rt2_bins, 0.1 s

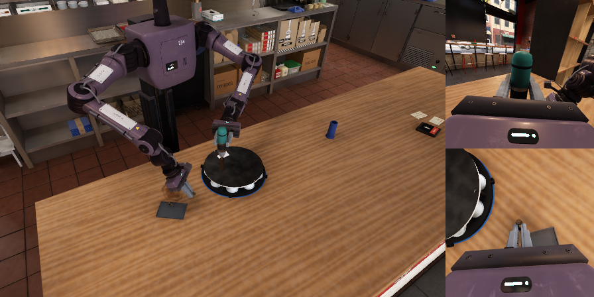R 570 -309 62, 38 26 -89, 48 -88 -5, 5. L 617 -176 281, 56 -82 4, -83 -56 1, 36. Base. Camera 1197 -748 928, -55 54 -64, 70 71 0

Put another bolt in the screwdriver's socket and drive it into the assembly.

0 129 135 130 135 116 128 255 128 128 127 128 128 128 253 128 128 128
